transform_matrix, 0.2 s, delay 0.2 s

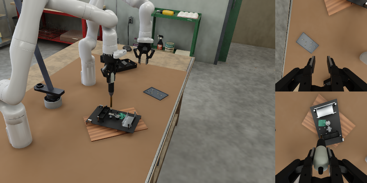R 364 41 246, 3 0 -100, -22 -98 -1, 31. L 451 329 251, 0 0 -100, -94 -34 0, 33. Camera 830 -972 829, -25 82 -51, 94 33 6
right matrix: 0.976 -0.215 0.028 0.364 -0.215 -0.977 0.004 0.041 0.026 -0.010 -1.000 0.246; gripper: 0.031
left matrix: 0.338 -0.941 0.002 0.451 -0.941 -0.338 0.005 0.329 -0.004 -0.003 -1.000 0.251; gripper: 0.033

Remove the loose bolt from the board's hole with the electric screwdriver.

right matrix: 0.774 -0.633 0.028 0.364 -0.633 -0.774 -0.006 0.041 0.025 -0.013 -1.000 0.247; gripper: 0.021
left matrix: 0.339 -0.941 0.003 0.451 -0.941 -0.339 0.005 0.329 -0.004 -0.004 -1.000 0.251
